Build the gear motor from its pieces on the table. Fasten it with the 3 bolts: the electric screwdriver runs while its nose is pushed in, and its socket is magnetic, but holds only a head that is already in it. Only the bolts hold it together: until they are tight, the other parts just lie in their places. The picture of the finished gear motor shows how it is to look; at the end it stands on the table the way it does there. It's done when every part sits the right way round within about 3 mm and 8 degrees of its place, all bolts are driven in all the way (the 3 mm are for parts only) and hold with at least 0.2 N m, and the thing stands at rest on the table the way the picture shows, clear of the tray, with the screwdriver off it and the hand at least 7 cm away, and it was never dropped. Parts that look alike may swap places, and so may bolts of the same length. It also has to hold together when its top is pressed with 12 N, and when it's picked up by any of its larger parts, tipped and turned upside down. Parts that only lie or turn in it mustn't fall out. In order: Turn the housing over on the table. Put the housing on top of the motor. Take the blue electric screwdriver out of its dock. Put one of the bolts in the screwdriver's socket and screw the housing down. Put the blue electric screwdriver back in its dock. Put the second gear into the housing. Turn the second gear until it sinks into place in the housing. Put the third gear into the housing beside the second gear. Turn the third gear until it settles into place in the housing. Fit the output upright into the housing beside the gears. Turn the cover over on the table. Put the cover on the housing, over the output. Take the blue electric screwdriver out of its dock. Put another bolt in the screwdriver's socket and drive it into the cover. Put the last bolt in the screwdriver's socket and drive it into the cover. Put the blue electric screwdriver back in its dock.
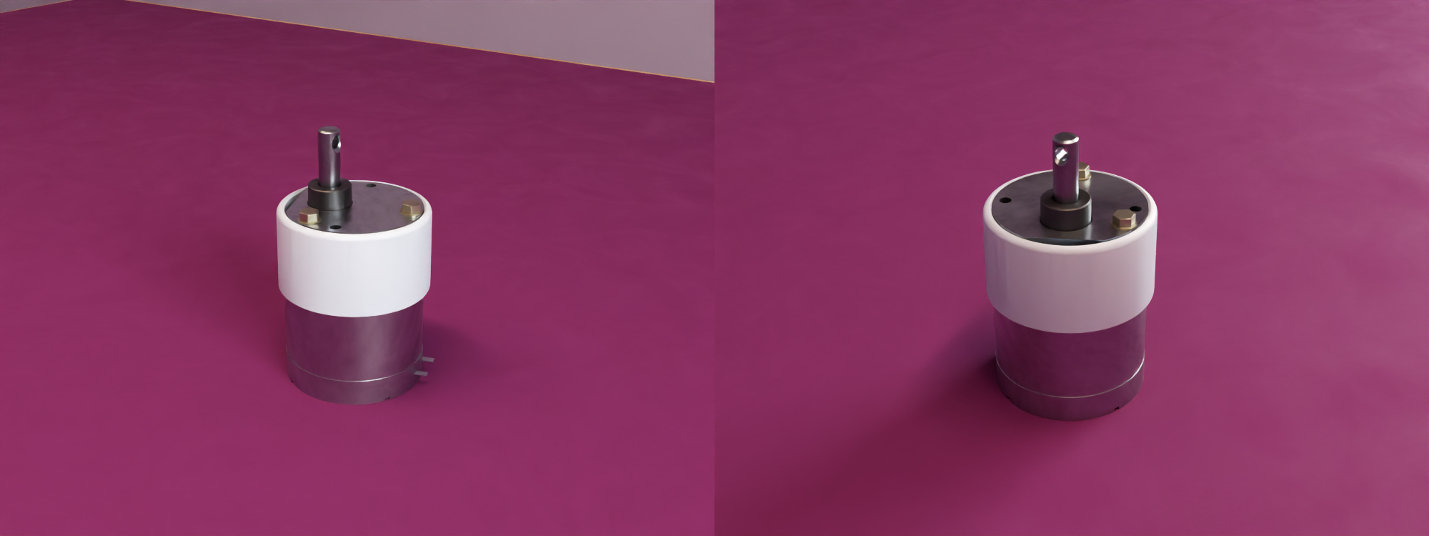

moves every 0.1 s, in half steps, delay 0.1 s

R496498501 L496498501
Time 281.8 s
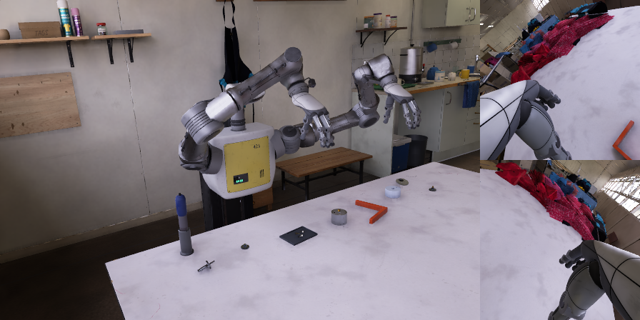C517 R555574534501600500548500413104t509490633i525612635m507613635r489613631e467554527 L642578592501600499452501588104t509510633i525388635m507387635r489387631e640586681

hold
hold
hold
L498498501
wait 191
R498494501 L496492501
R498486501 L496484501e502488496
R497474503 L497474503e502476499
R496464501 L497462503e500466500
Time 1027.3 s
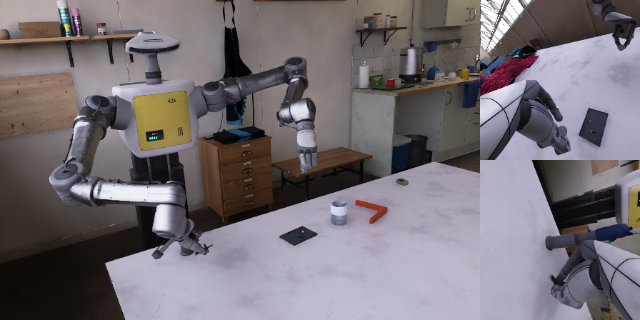C517 R460649505554580525457501590000t517543633i517562635m507549568r489546560e370588507 L549611564500600499504501600002t517463623i519436624m506453580r489457571e559531673

B499521500
B499529500
B499537500
B498544500
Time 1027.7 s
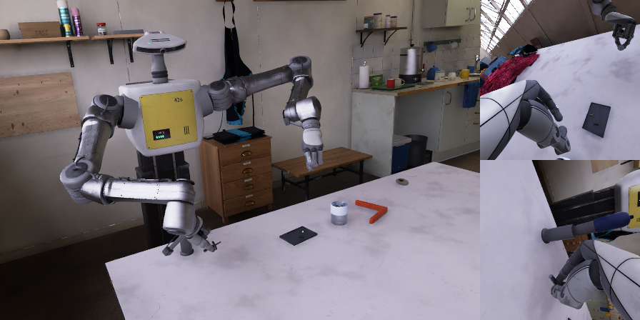C517 R468649510555580525457501590000t517543633i517562635m507549568r489546560e377588510 L557611569500600499504501600002t517463623i519436624m506453580r489457571e565530677

B497551500
B497557499
B497562499
B497566500
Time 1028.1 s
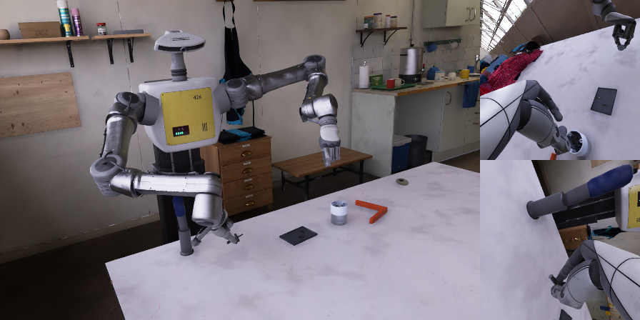C517 R487649521555580525457501590000t517543633i517562635m507549568r489546560e394588521 L575611580500600499504501600002t517463623i519436624m506453580r489457571e583530687

B497568500
B497570500
B497570500
B496570500
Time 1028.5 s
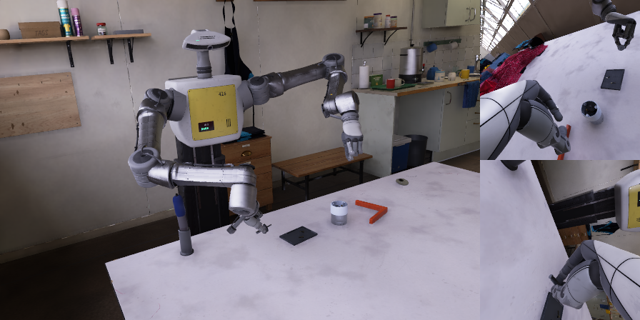C517 R512649535554580525457501590000t517543633i517562635m507549568r489546560e419588535 L601611594500600499504501600002t517463623i519436624m506453580r489457571e607531700

B496569500
B497566500
B498562500
B497557500
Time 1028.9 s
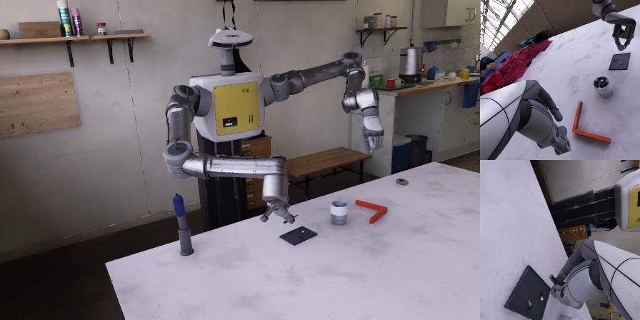C517 R536649549554580525457501590000t517543633i517562635m507549568r489546560e443588549 L625611608500600498504502600002t517463623i519436624m506453580r489457571e632530715

B497551499
B498545499
B499538500
B499529500
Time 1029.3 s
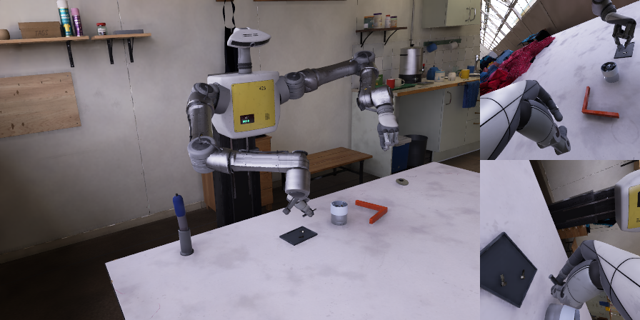C517 R554649559554580525457501590000t517543633i517562635m507549568r489546560e462588560 L642611618500600498505502600002t517463623i519436624m506453580r489457571e651531725

B499521500
B499512500
hold
hold
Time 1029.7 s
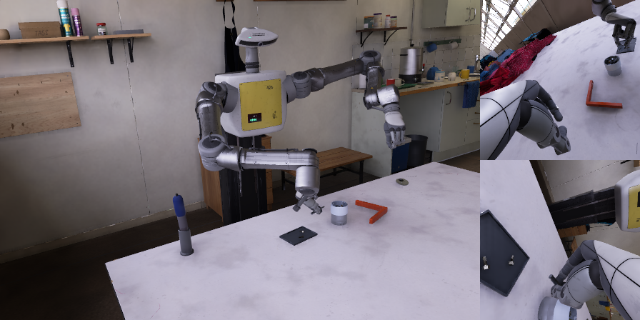C517 R561649563554580525457501590000t517543633i517562635m507549568r489546560e470588565 L649611622500600498505502600002t517463623i519436624m506453580r489457571e659531730

hold
hold
hold
hold
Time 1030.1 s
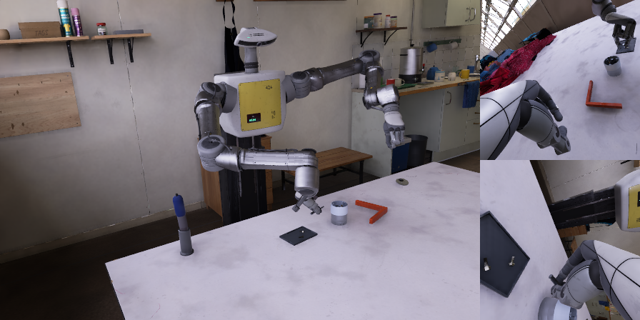C517 R560649563554580525457501590000t517543633i517562635m507549568r489546560e470588565 L649611622500600499505501600002t517463623i519436624m506453580r489457571e659531730

hold
hold
hold
hold
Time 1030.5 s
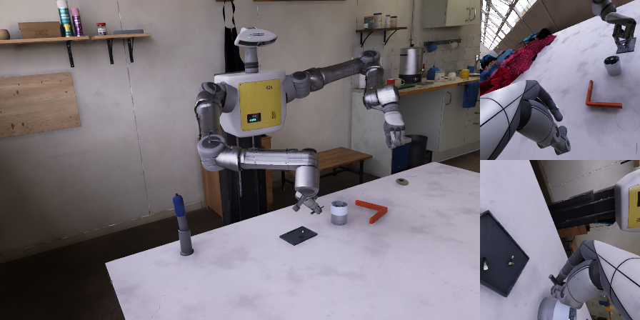C517 R560649563554580525457501590000t517543633i517562635m507549568r489546560e470588565 L649611622500600499504501600002t517463623i519436624m506453580r489457571e659531730

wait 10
R498496501500504500500 L493500498
R497492503500510500500 L484504493
R498488504500520500500 L469514484500498500500
R498482507500534500500 L452524472500494500500
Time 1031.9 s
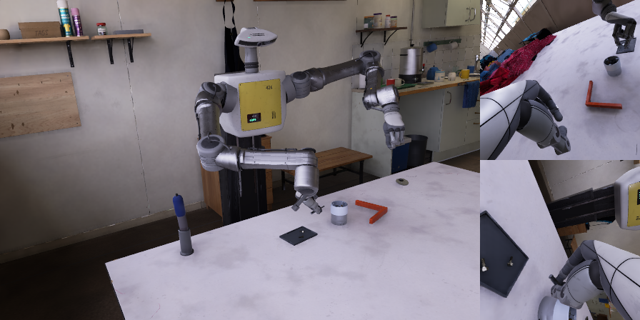C517 R560648563555580523460501592000t517543633i517562635m507549568r489546560e469588565 L648611621500600499504501600002t517463623i519436624m506453580r489457571e659531729

R498476507499548498500 L435534460500494500500
R498472507500556497500 L420540451500494500500
R499470508500560497500e423494506 L416544450499492498500
R500470510502562499500 L417546448499492498500
